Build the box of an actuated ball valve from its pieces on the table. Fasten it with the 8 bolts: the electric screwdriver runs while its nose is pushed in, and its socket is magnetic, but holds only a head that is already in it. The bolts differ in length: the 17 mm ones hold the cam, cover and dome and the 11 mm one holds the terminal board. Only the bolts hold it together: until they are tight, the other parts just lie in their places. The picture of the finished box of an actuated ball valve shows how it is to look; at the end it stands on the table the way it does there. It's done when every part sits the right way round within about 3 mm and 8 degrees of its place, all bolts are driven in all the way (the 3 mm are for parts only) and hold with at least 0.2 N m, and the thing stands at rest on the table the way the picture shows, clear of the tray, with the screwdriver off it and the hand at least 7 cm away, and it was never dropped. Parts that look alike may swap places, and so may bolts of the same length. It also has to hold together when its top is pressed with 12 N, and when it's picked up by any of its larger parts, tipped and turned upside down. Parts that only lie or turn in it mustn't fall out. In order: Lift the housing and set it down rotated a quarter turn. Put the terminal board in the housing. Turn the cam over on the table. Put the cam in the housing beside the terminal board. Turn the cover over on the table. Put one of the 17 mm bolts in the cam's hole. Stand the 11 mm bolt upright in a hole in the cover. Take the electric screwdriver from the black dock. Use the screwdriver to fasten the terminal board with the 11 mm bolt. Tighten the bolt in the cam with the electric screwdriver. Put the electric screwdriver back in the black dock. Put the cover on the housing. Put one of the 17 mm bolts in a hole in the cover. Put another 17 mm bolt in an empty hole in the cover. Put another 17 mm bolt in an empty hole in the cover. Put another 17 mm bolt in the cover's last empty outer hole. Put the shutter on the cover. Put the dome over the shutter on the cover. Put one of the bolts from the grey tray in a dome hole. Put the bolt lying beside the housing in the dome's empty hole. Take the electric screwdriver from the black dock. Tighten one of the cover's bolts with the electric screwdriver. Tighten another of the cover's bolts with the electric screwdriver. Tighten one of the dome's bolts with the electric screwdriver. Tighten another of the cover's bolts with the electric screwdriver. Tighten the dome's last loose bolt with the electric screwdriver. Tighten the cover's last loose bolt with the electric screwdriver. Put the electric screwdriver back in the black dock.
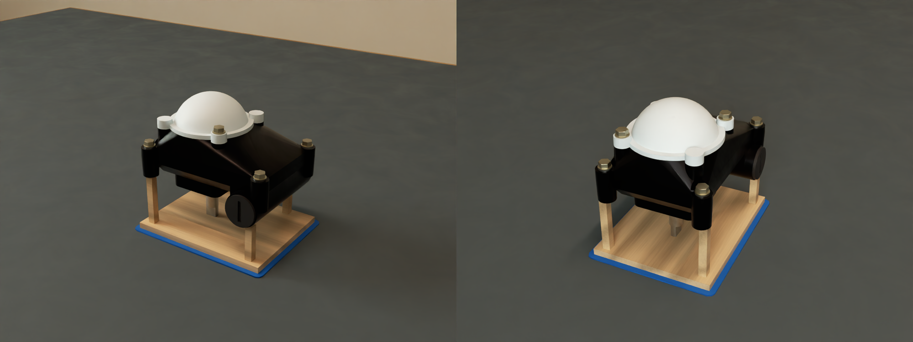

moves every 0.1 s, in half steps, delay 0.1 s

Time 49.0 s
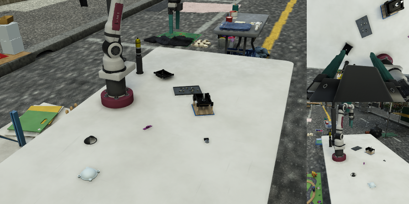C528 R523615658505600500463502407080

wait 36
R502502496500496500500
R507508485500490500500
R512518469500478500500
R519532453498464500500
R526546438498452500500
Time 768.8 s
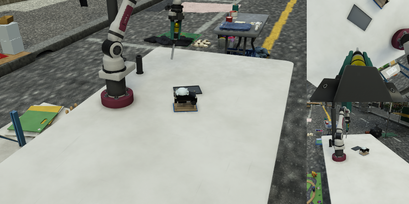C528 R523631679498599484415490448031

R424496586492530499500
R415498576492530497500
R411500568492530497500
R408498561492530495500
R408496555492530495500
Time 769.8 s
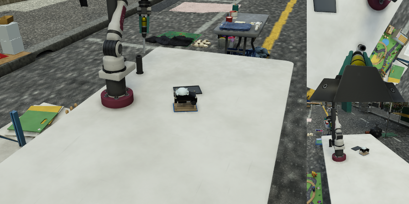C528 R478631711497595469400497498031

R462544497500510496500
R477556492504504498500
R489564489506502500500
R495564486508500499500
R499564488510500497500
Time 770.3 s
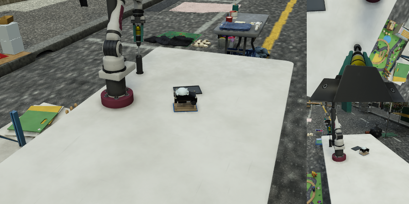C528 R471645709498596471400499505031

R499558490510500497500
R497550492508500499500
R496540494508500499500
R498530496506500498500
R500518498504500498500
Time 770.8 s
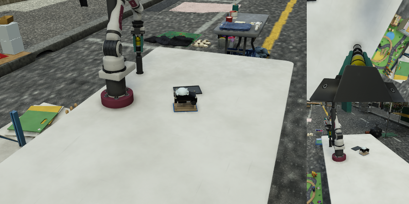C528 R470659707499597478400500505031

R500512500
R500506502
R500504502
R502504502502500500500
hold
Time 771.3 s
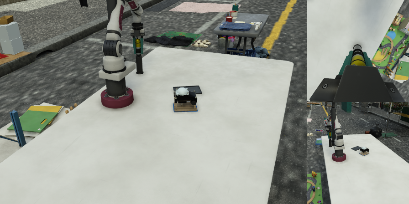C528 R470662707500598479400501505031

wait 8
R500504502502500500521
hold
hold
hold
hold
hold
hold
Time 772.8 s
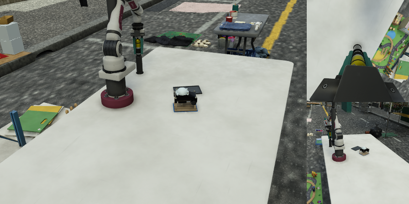C528 R470662707500598480400501505036

hold
R502498500
R502492504
R501480510
R499466518
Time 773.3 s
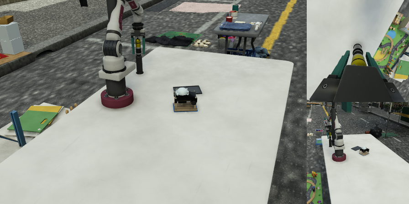C528 R470662707500598480400501505052

R502454526
R507442536
R507436542
R505442544
R503454542
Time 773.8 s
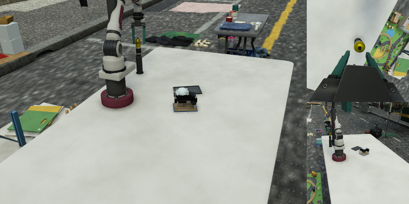C528 R471647716500598480400501505052

R500468530
R499480518
R501492510
hold
hold
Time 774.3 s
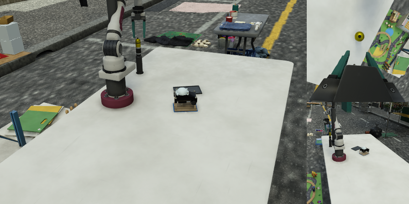C528 R472641722500598480400501505052

hold
hold
hold
hold
hold
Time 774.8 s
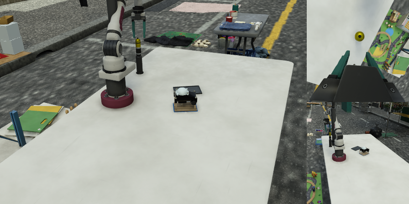C528 R472641722500598480400501505052

hold
hold
hold
hold
hold
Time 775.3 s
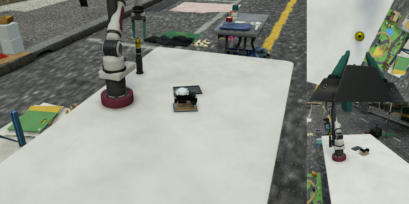C528 R472641722500598480400501505052

done
